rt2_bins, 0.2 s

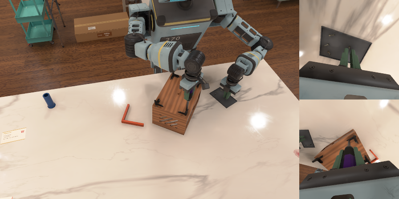R 602 -110 280, 1 1 -100, 56 -83 -1, 29. L 452 217 26, 0 0 -100, 88 47 0, 8. Base. Camera 1256 -431 1082, -63 13 -76, 20 98 -1

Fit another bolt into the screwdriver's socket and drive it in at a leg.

0 128 127 128 128 128 128 254 128 128 123 128 128 126 234 128 128 128
